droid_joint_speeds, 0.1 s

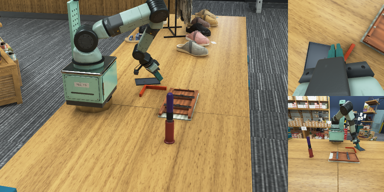R joints -17 66 39 130 33 -54 -45, 297 316 53, 44 36 -82, 64 -77 0, 6. Camera 688 -1697 901, -21 88 -43, 97 23 -1

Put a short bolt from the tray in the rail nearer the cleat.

[0.28, -0.56, -0.57, -0.24, 0.00, 1.81, -1.06, 0.88]
